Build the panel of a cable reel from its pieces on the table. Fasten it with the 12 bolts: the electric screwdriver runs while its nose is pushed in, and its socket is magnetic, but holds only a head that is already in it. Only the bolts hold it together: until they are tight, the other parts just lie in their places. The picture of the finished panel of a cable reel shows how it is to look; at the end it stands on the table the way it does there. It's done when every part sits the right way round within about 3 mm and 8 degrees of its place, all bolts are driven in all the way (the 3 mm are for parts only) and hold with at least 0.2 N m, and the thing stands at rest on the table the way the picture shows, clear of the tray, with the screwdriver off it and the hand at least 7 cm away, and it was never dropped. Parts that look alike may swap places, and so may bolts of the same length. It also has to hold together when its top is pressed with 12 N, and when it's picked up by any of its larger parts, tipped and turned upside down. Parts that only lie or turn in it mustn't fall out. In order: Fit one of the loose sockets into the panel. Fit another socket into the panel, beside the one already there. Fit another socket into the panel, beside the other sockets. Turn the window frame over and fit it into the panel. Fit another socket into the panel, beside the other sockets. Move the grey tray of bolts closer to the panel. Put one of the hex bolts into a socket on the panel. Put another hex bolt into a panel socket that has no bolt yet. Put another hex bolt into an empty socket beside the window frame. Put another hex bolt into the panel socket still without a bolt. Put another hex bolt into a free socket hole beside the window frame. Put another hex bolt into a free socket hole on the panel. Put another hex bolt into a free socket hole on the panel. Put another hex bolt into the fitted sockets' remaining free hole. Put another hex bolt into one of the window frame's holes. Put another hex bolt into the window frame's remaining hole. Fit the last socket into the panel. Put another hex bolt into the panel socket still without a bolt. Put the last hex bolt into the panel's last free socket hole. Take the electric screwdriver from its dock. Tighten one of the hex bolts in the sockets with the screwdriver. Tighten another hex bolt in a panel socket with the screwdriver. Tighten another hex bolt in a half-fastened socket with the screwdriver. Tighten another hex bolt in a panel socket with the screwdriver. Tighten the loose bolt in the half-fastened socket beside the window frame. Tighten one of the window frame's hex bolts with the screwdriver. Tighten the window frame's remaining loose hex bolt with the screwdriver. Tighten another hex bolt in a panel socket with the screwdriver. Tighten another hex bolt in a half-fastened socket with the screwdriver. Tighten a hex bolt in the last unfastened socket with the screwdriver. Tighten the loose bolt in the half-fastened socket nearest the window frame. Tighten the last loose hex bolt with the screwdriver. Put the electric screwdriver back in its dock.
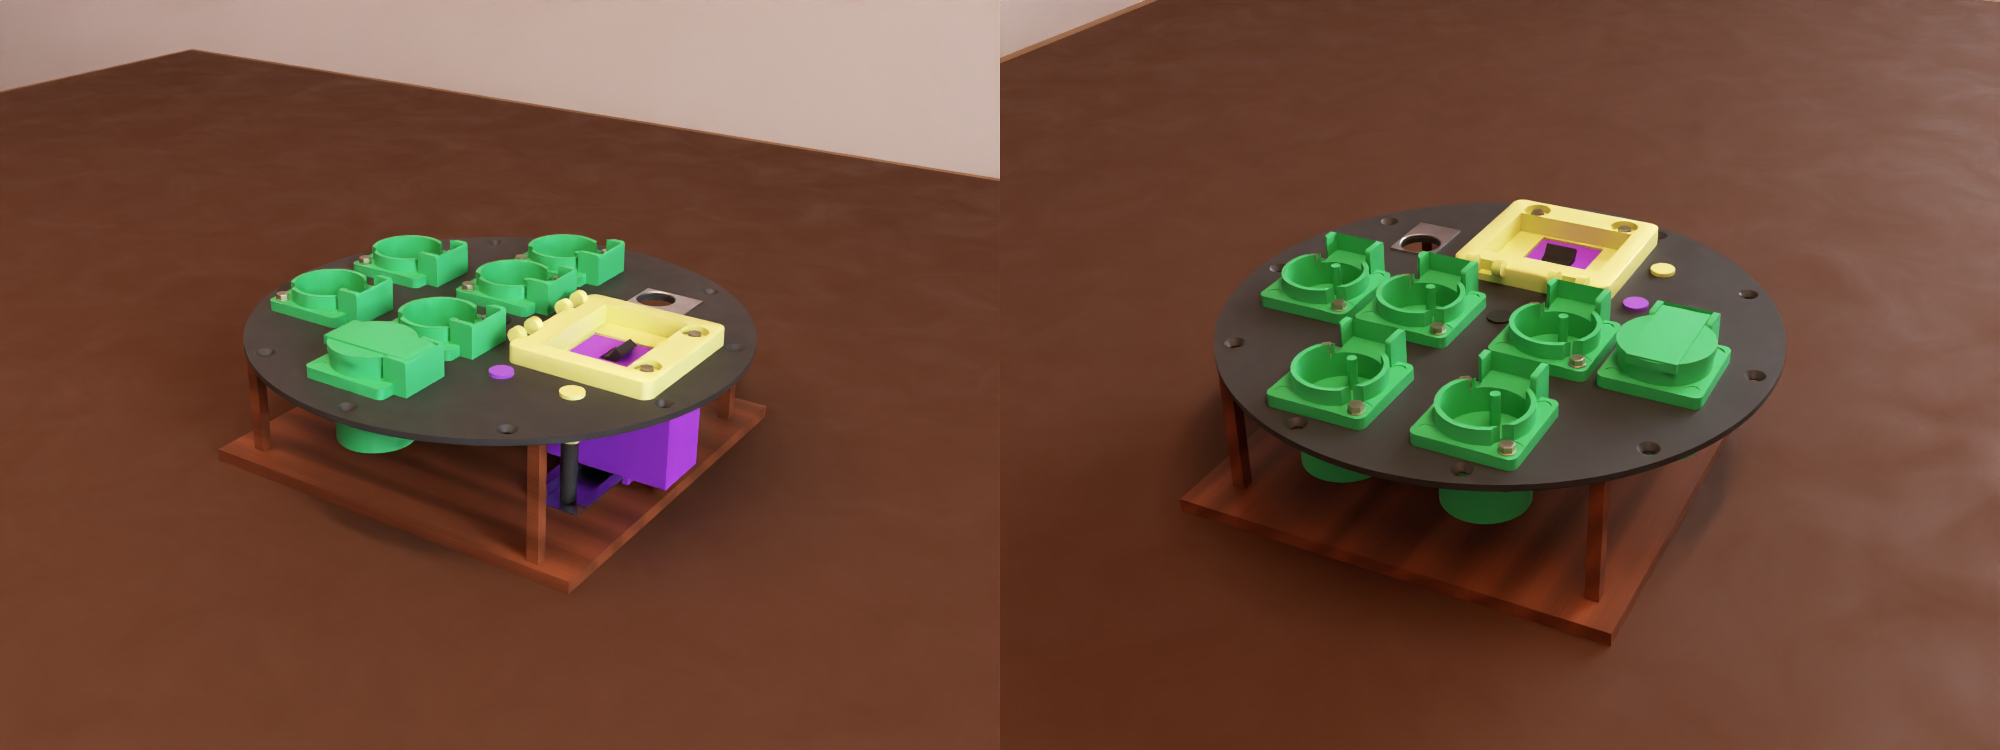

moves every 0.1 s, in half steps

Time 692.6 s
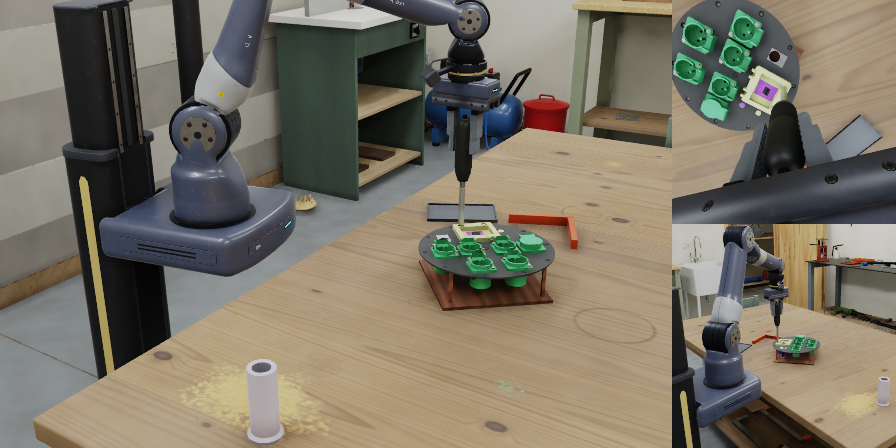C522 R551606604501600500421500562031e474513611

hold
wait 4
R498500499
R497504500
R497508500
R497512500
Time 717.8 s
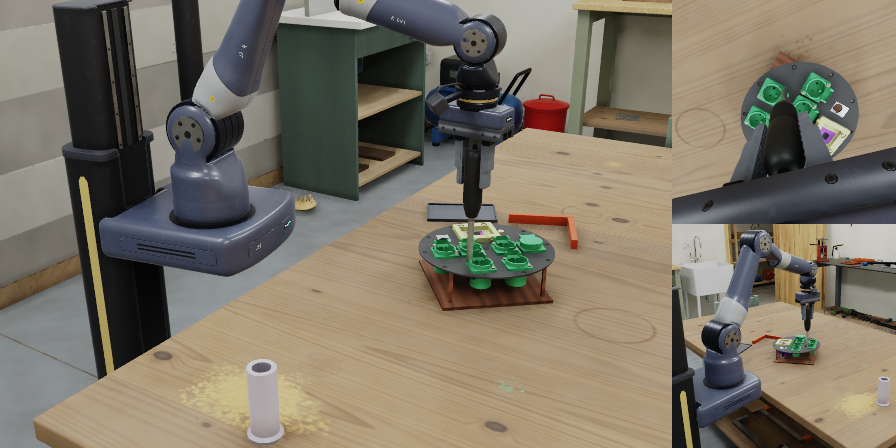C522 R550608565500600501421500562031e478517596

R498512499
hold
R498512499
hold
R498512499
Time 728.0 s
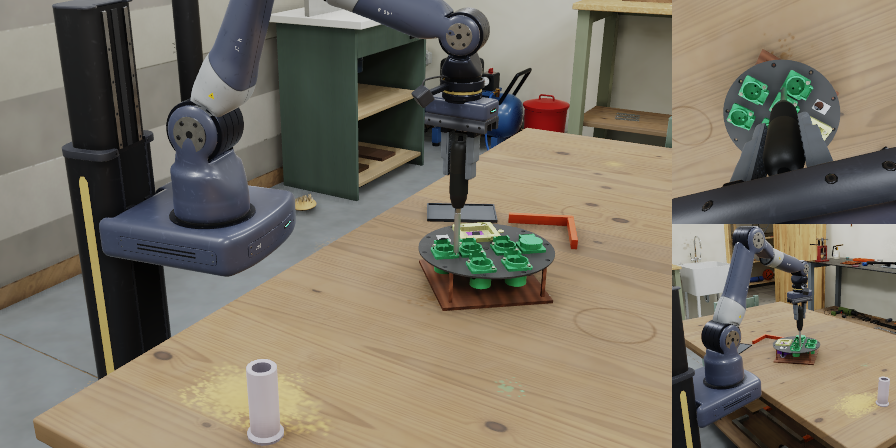C522 R545607573500600500421500562031e473514600

hold
hold
hold
hold
hold
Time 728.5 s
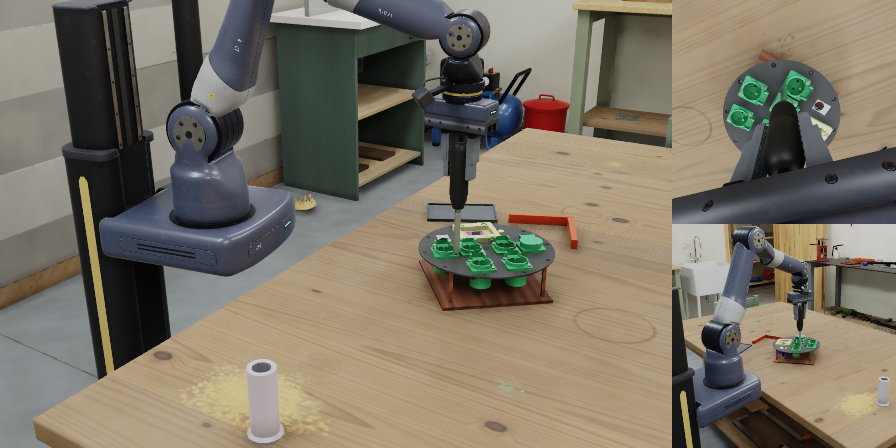C522 R545608573500600500421500562031e473514600

R498512499
hold
R500512500
hold
hold
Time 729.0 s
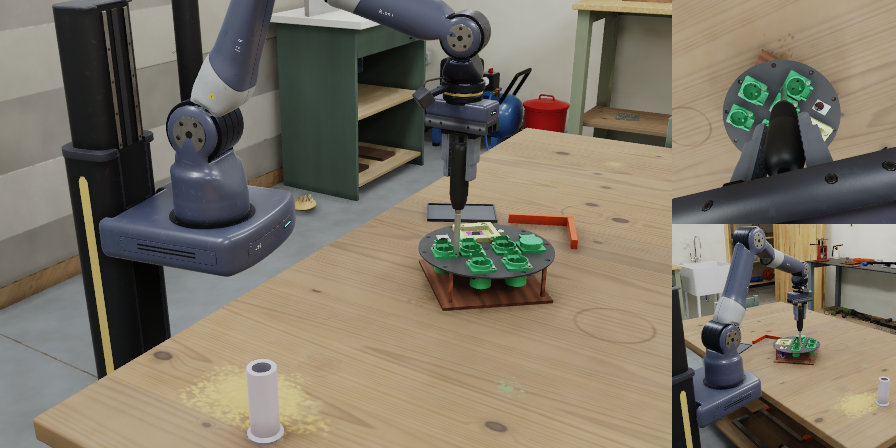C522 R545608573500600500421500562031e473514600

R498512499
hold
R498512499
hold
hold
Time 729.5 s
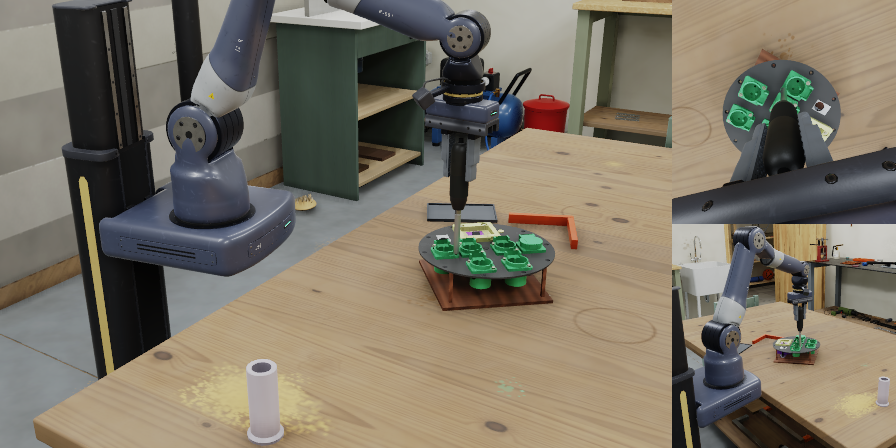C522 R545608573500600500421500562031e473514600

R498512499
hold
hold
R500512500
hold
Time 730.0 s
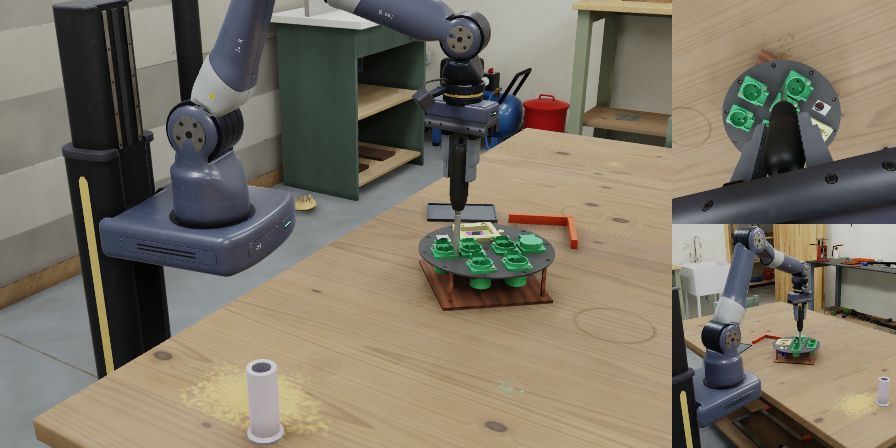C522 R545608573500600500421500562031e474514600

R497512500
hold
R498512499
hold
hold
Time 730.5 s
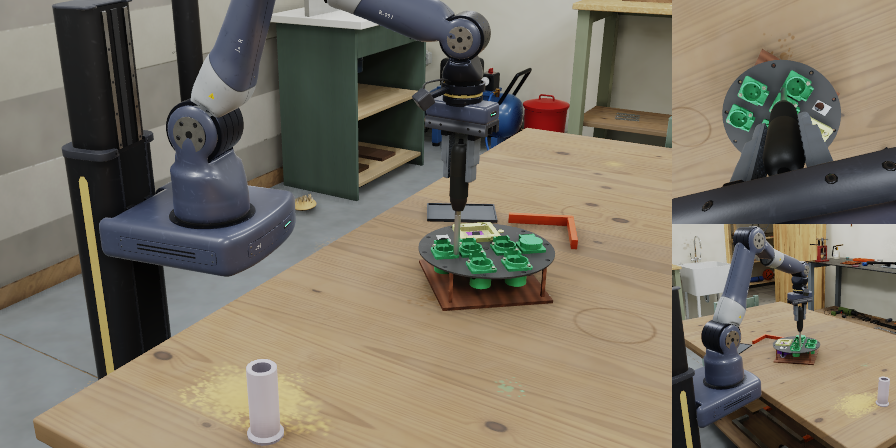C522 R545608573500600500421500562031e474514600

R498512499
hold
hold
R499512502
hold
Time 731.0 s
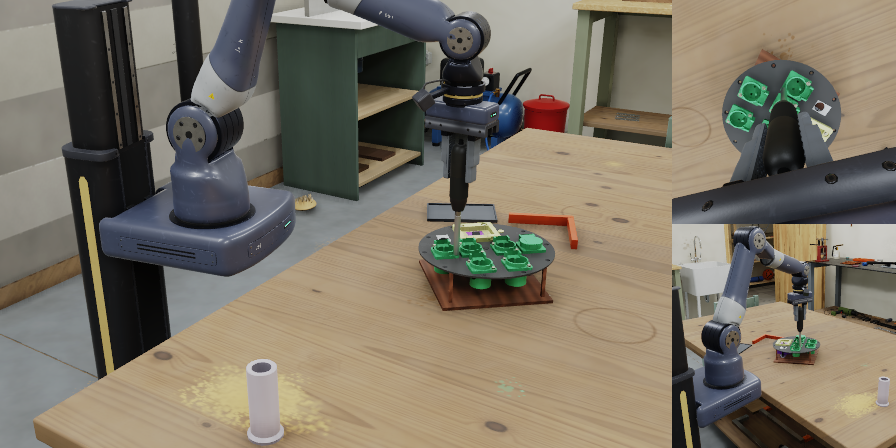C522 R545609573500600500421500562031e474514600

R498512499
hold
hold
hold
hold
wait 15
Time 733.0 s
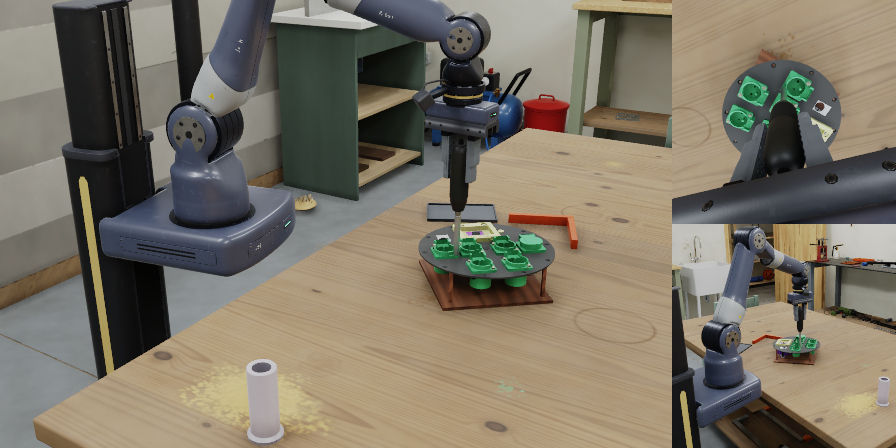C522 R545609573500600500421500562031e474514600

hold
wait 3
R497510500498498499500
R497504500498492499500
R500496500500490500500
R500490500
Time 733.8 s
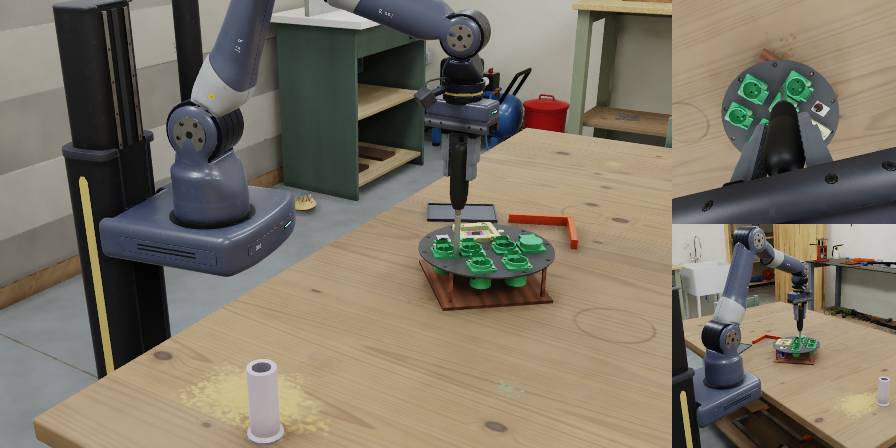C522 R545608573500600500418500558031e473514600

R498486499
R498472499
R499466504
R501472511500502500500
R503482521500504500500
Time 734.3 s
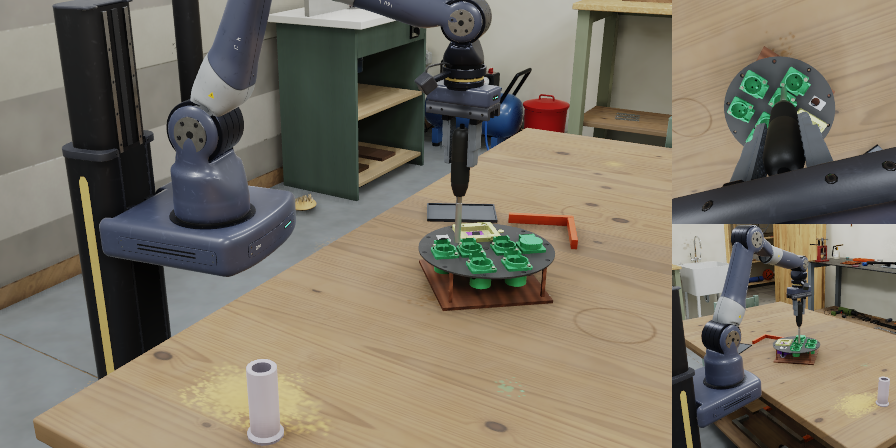C522 R546602575500600500419500559031e471513601

R505490531501506498500
R506498534501506498500
R504506527500504500500
R502512520500502500500
R499512507
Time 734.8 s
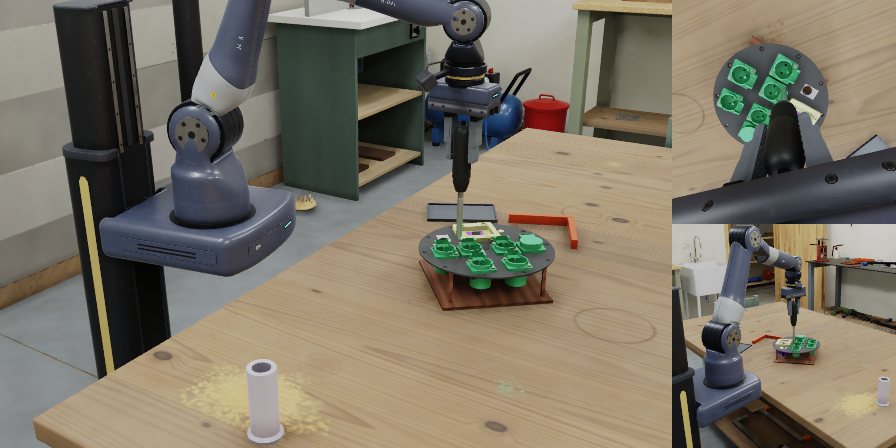C522 R547603582500600500421500562031e472512604

R499508502
hold
hold
R498498499
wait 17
R498500499
R498504499
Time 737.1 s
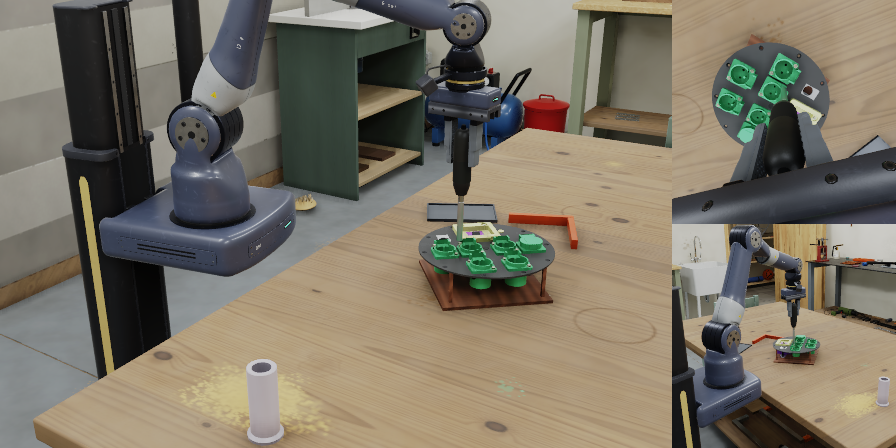C522 R547605582501600501421500562031e472513604

R500504500
R500502500
R499500502
R497500500
hold
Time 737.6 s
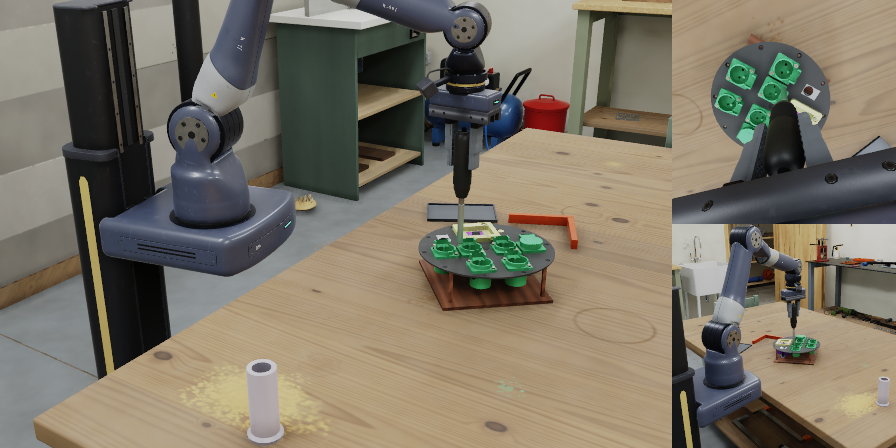C522 R548606582501600500421500562031e473513604

R498500499
R498504499
R498508499
R498514499
R498518499
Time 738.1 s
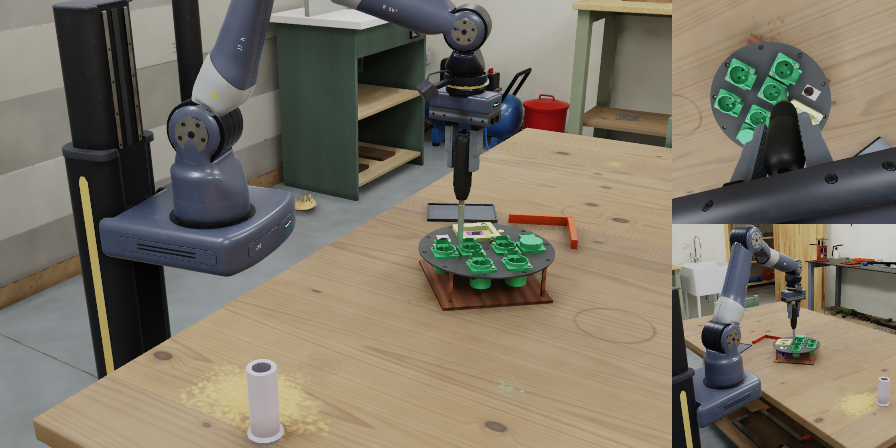C522 R548607582501600501421500562031e473513603

R497516500
hold
R497514500
hold
hold
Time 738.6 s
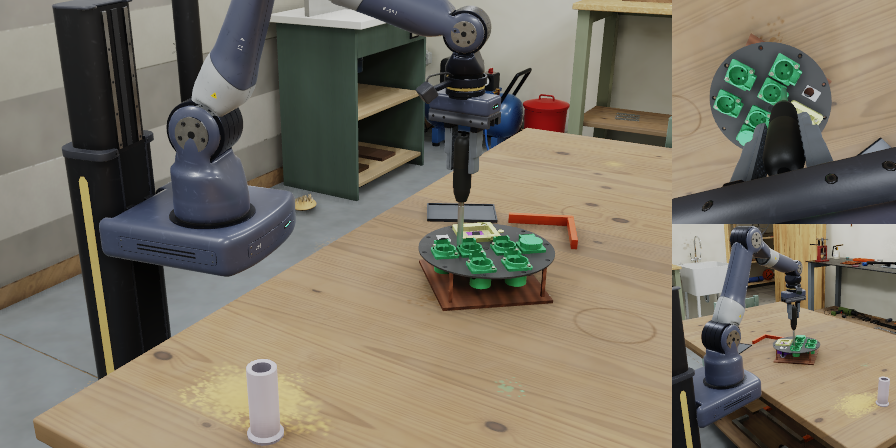C522 R548608582501600500421500562031e474513603

R498510499
R498512499
hold
R500512500
hold
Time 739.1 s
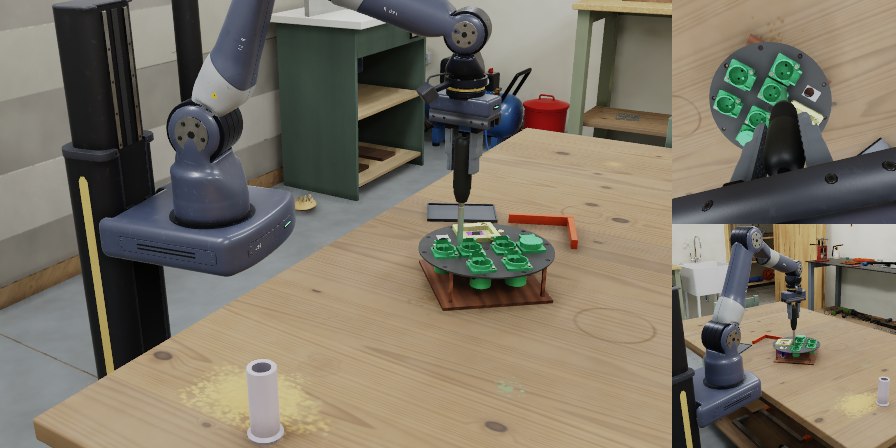C522 R548608582500600501421500562031e474514603

hold
R498512499
hold
hold
hold
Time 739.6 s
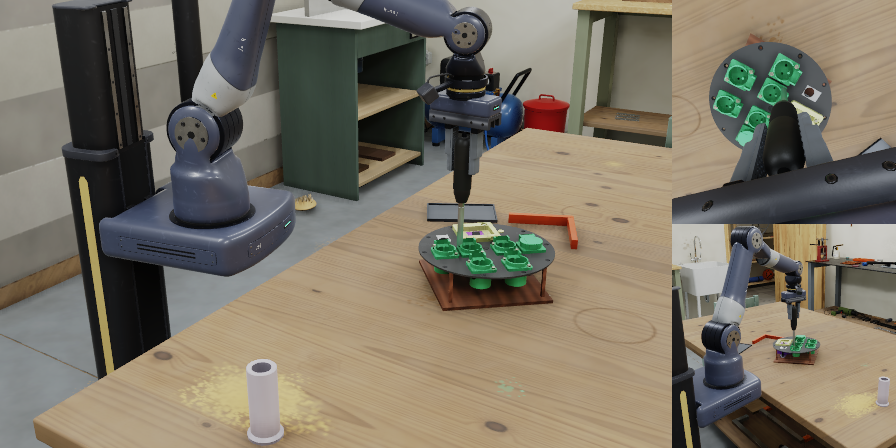C522 R548608582500600501421500562031e474514603

R497512500
hold
hold
R500512500
hold
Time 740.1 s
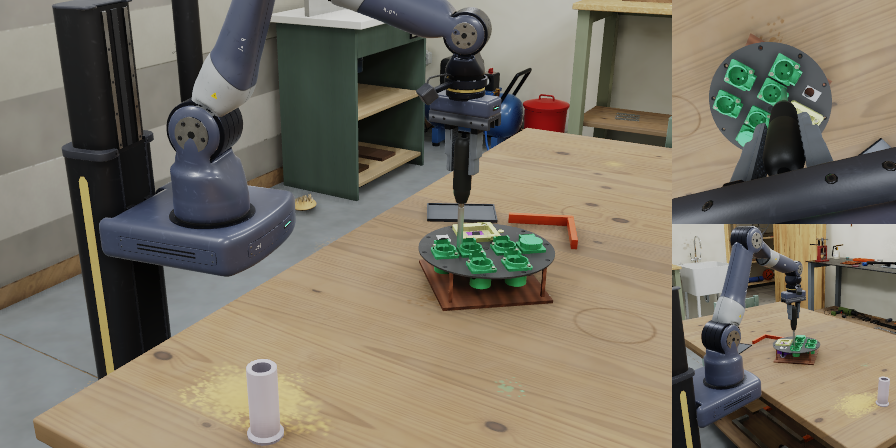C522 R548608582500600500421500562031e474514603

hold
R498512499
hold
hold
hold
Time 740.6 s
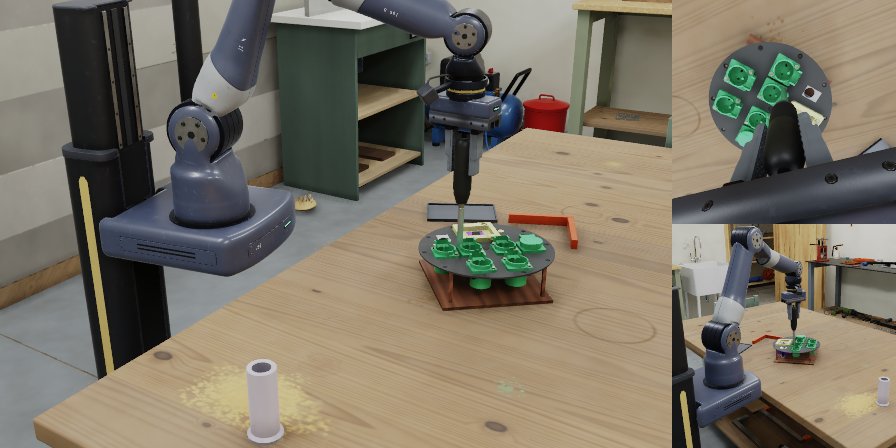C522 R548608582500600501421500562031e474514603

hold
R498512499
hold
hold
hold
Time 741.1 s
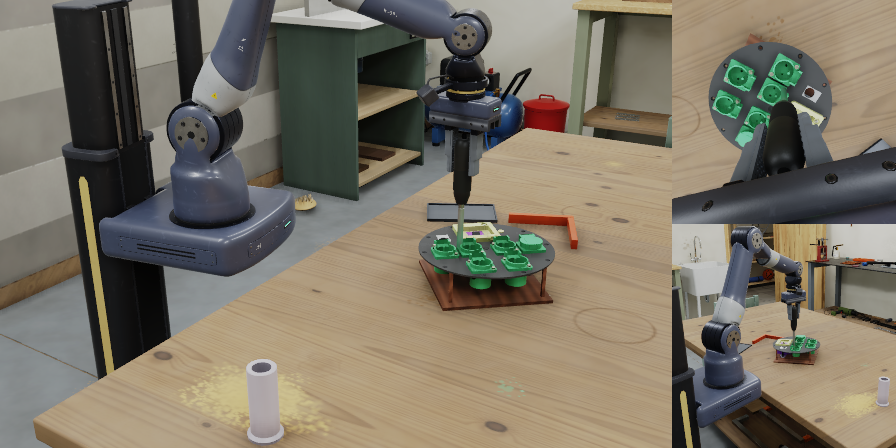C522 R548609582500600501421500562031e474514603

hold
R497512500
hold
hold
R500512500
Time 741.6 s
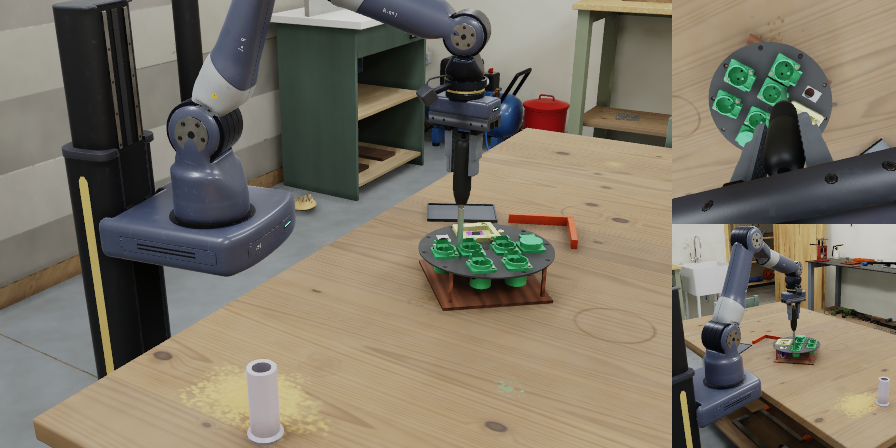C522 R548609582501600501421500562031e474514603

hold
hold
hold
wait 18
R498510499
R498504499500494500500
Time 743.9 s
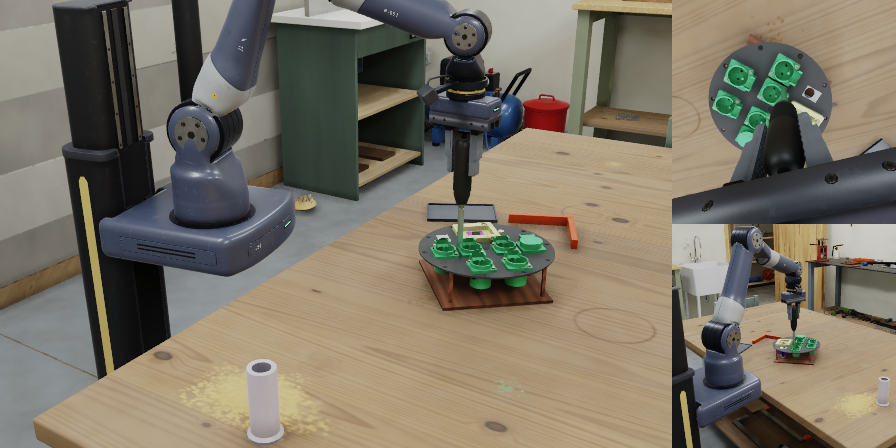C522 R548609582500600501421500562031e474514603

R498496499500490500500
R497490500498492499500
R497486500
R498476499
R496466499
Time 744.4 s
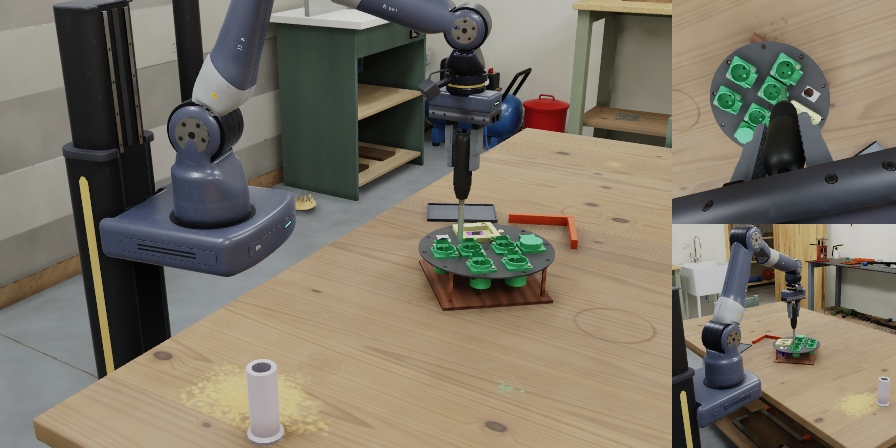C522 R548605582501600500418500558031e473513604

R484472497500502500500
R471480497500504500500
R457490495500506500500
R451498493500506500500
R458506494500504500500
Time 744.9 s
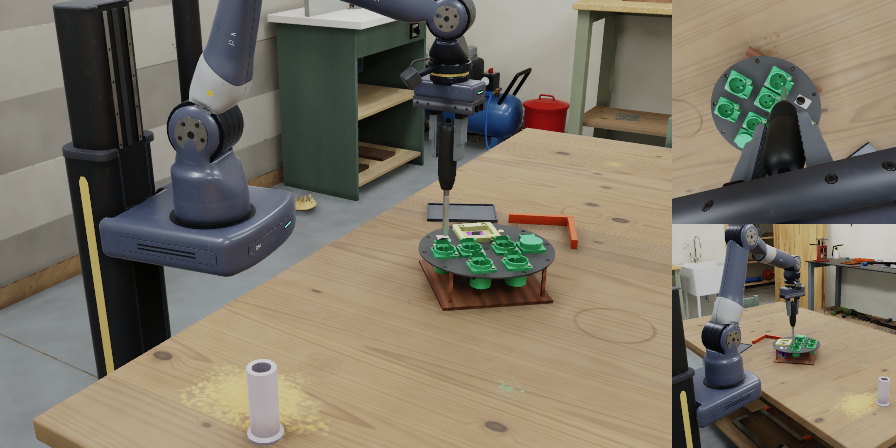C522 R540602580501600500420501561031e465510605

R470510495502504501500
R486510498
R496508499
hold
R497500500
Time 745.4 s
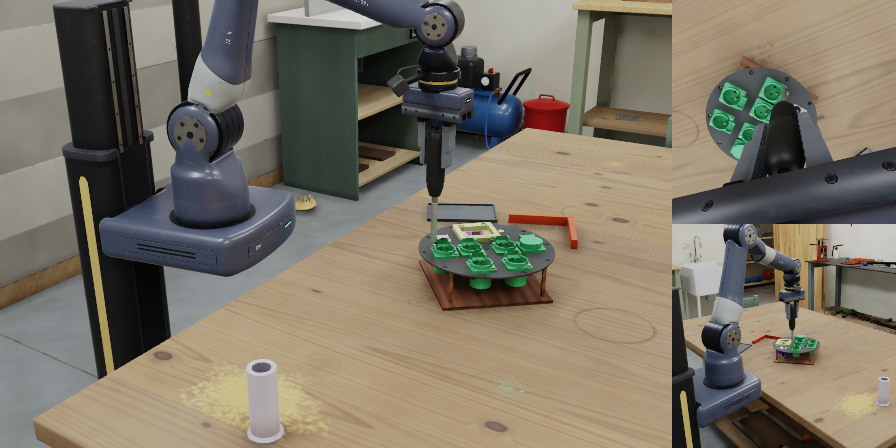C522 R536604580500600501422500562031e464509605

R497498500
hold
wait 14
R500498500
R500502500
R500506500
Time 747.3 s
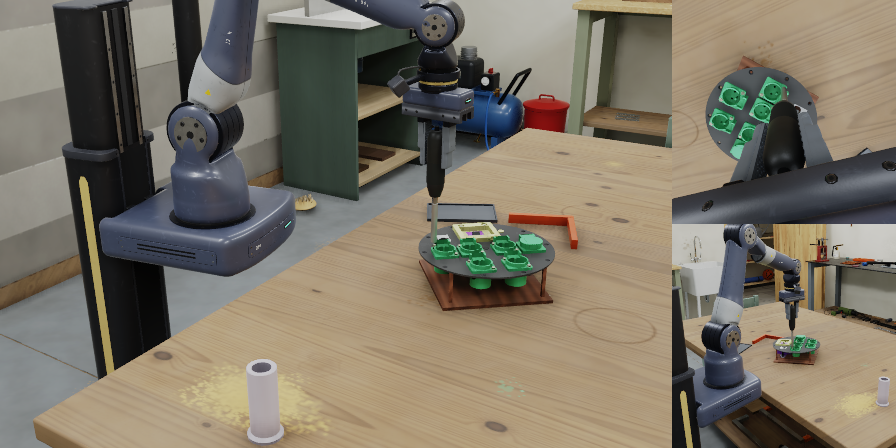C522 R536605580500600501421500562031e464509605

R500506500
R501502498
hold
R498500499
R497500500
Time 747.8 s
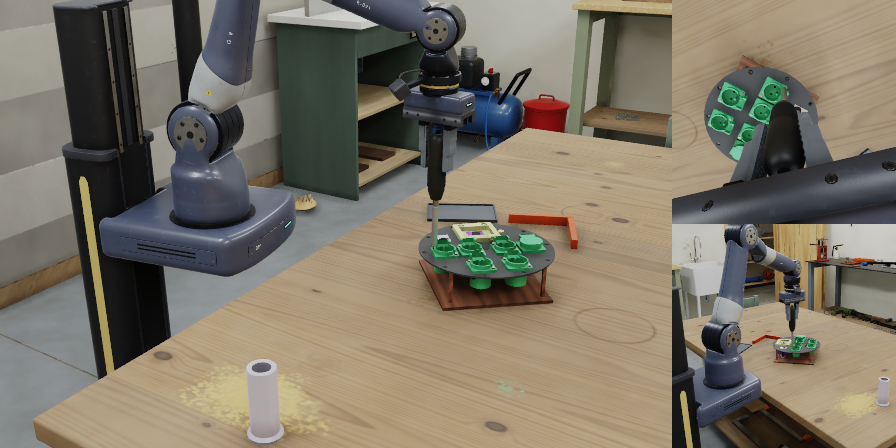C522 R536606580500600501421499562031e465510604

R497500500498500499500
hold
R499500502
hold
hold
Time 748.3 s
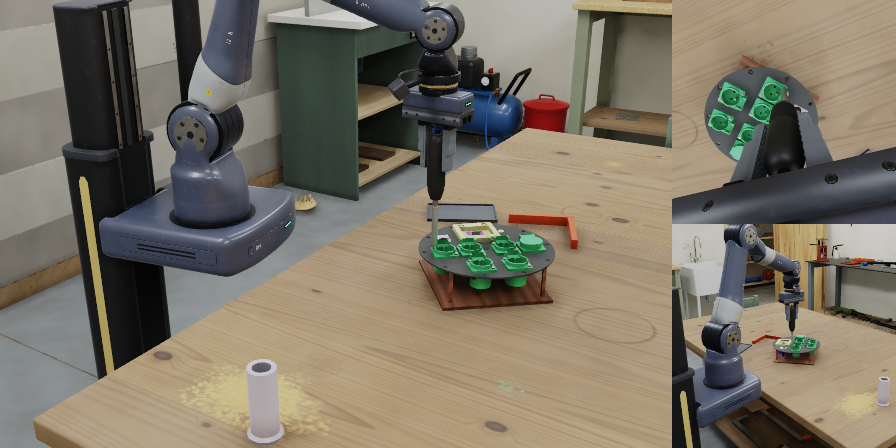C522 R536606580500600500421500562031e464509605

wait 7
R498504499
R498510499
R498514499
R498518499
R498516499
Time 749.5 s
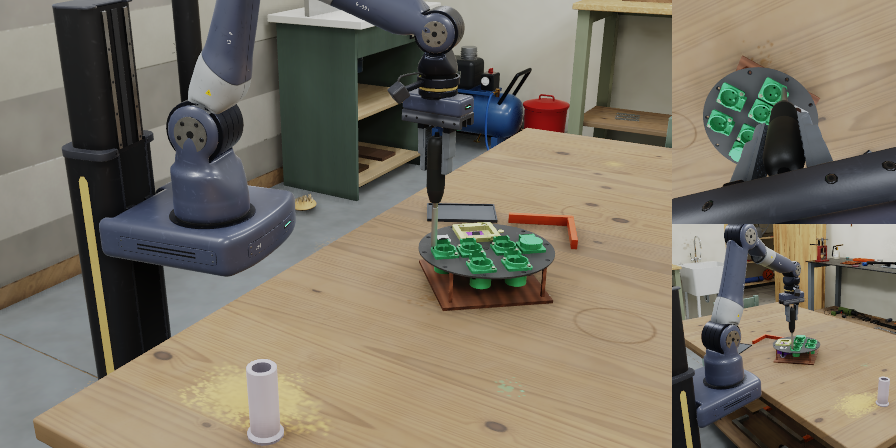C522 R536607580500600500421500562031e465510604

R498512499
hold
hold
hold
hold
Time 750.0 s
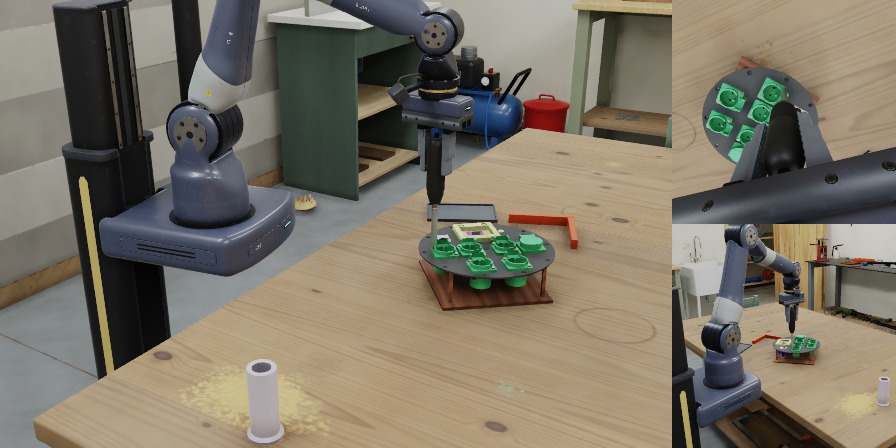C522 R536608580500600501421500562031e465510604

R500512500
R501514498
hold
hold
hold
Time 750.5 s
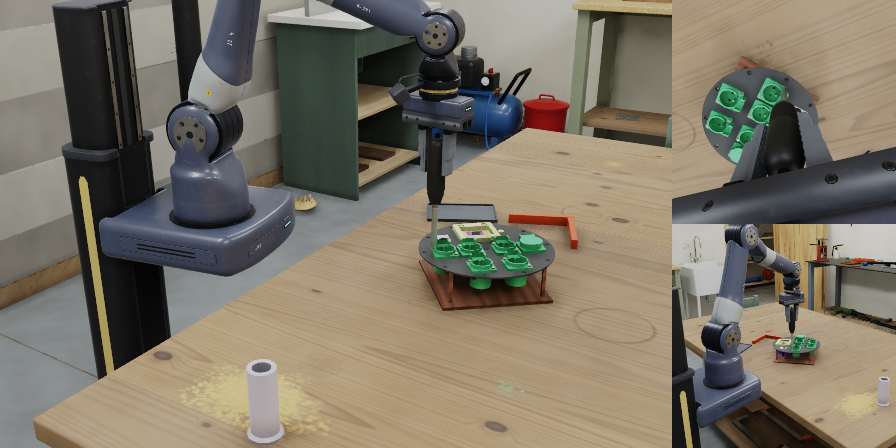C522 R536608580500600501421500562031e466510604

hold
hold
R498514499
hold
hold
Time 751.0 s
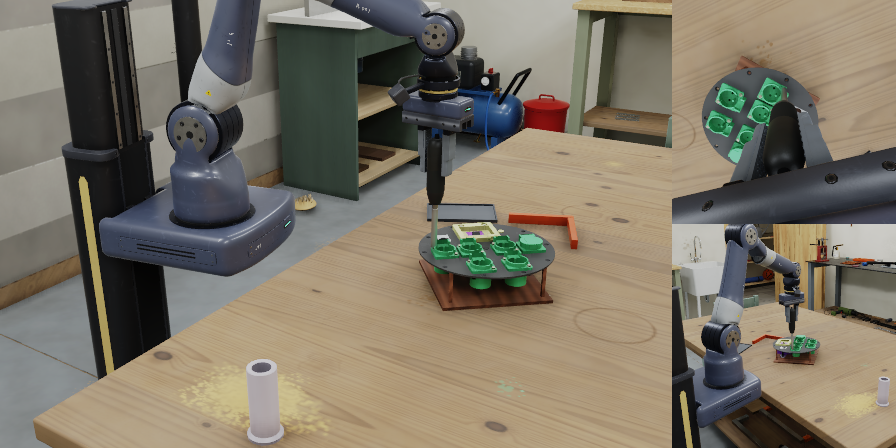C522 R536608580500600500421500562031e465510604

hold
hold
hold
hold
hold
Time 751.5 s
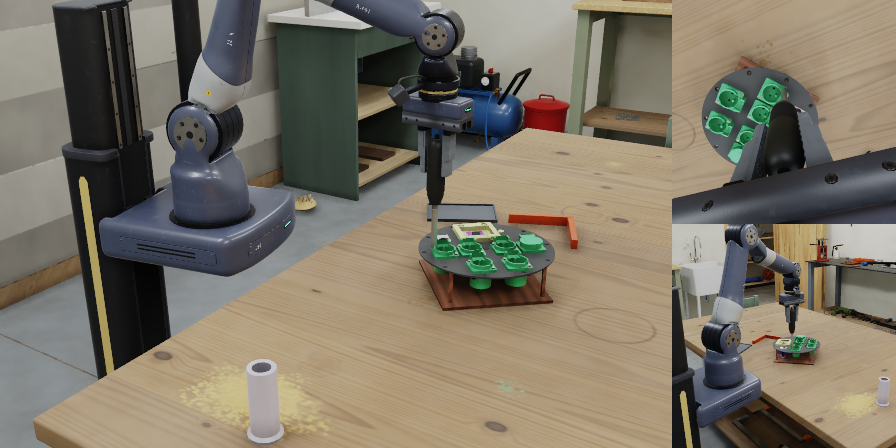C522 R536608580500600501421500562031e466510604

hold
hold
R498514499
hold
hold
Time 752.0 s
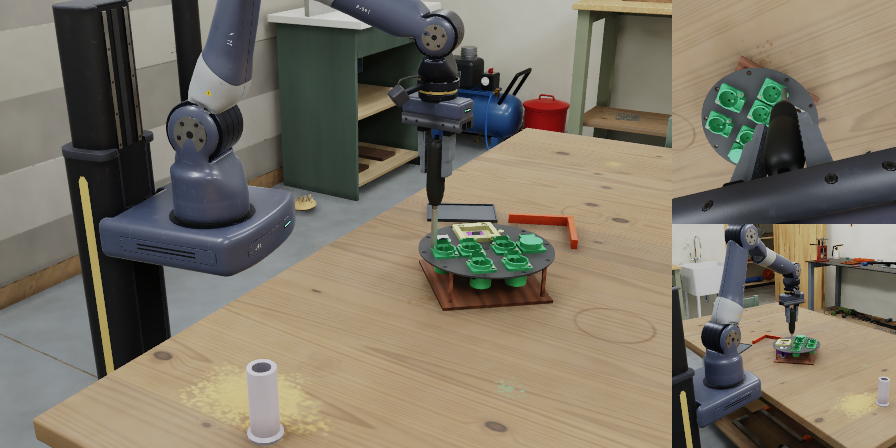C522 R536608580500600501421500562031e466510604

hold
hold
hold
hold
hold
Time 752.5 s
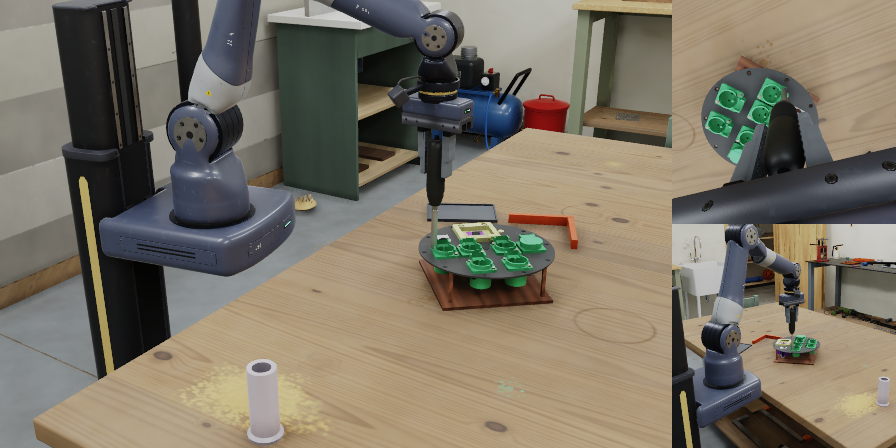C522 R536609580500600501421500562031e466510604

R501512498
hold
hold
hold
hold
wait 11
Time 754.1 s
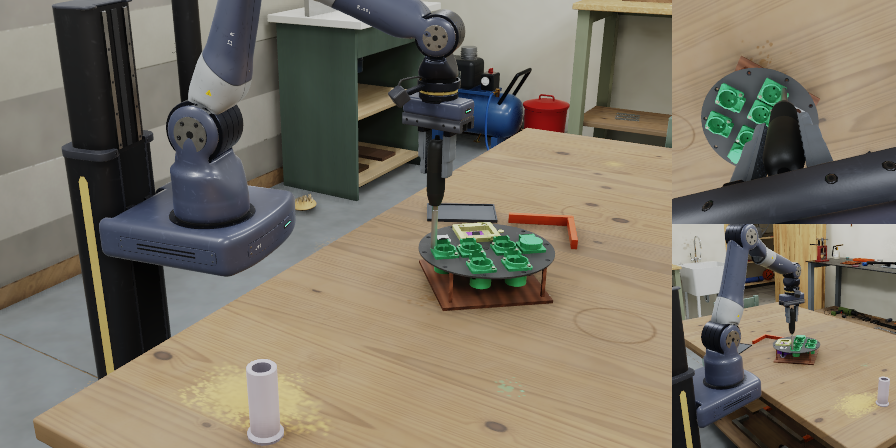C522 R536609580500600501421500562031e466510604

hold
hold
hold
hold
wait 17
R498508499498496499500
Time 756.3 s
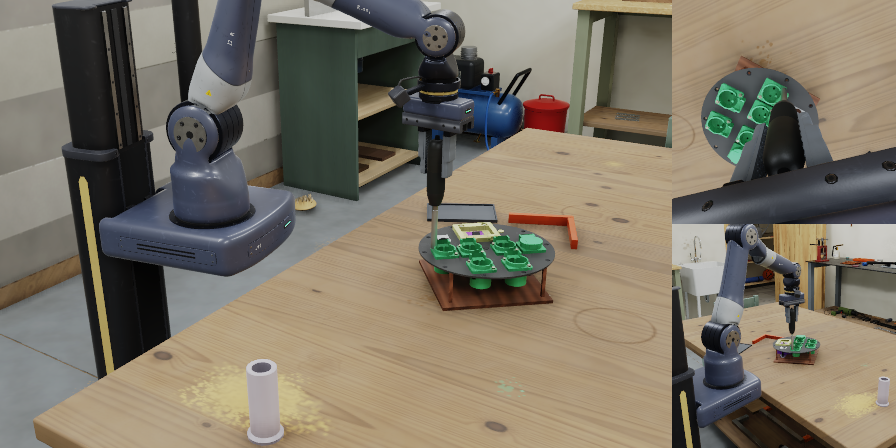C522 R536609580500600501421500562031e466510604

R498502499498490499500
R498494499500490500500
R498488499
R497478497
R494458495
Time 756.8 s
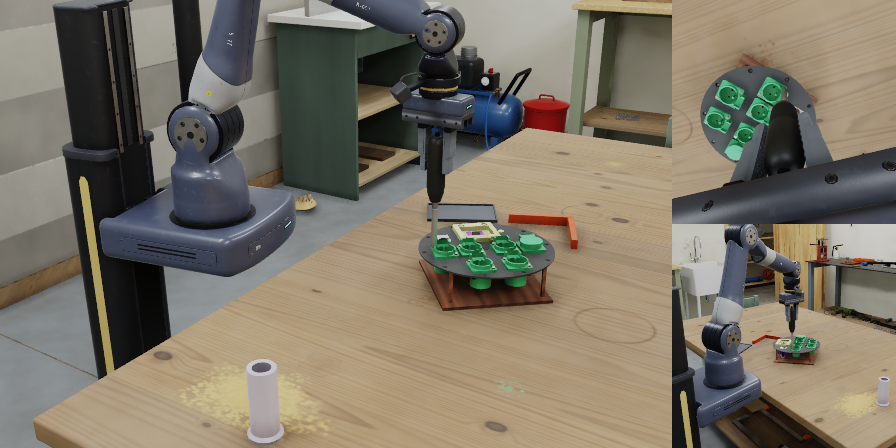C522 R536606580500600501418500558031e464510605

R479454472
R461464441
R449476421500502500500
R446482412
R444488411
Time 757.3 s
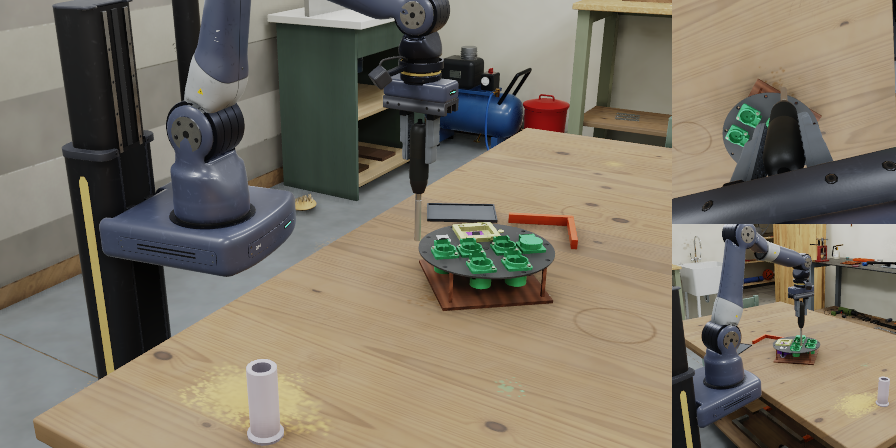C522 R526598564500600501419500558031e457508602

R446490412
R444490411498502499500
R443490413
R443490413
R445492410
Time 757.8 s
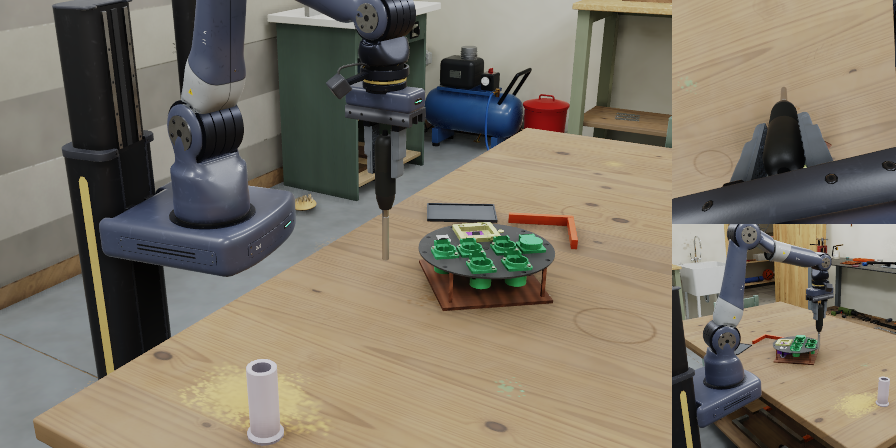C522 R511595540501600501419500559031e454508596

R445494410499502502500
R446494412
R446492412
R446490412
R444492411500502500500
